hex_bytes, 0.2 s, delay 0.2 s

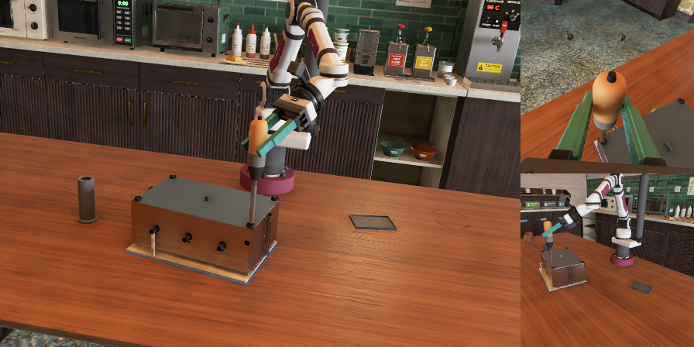R 13 301 958, -64 54 -55, -65 0 76, 35. Camera 1355, 3 35 94, 100 -8 0

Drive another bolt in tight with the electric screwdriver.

7FE8117F5800800800B15
